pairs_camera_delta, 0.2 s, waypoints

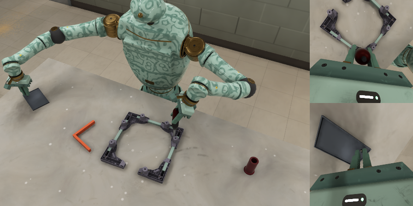R -729 -56 1535, 1 66 75, -100 -2 3, 9. L 87 66 1214, -44 62 65, -6 -74 66, 32. Base. Camera 1134, 0 -67 -74

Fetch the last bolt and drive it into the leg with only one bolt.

R: position x=+0 y=+0 z=+0 grip=+1 | L: position x=+1 y=+0 z=+1 grip=-10
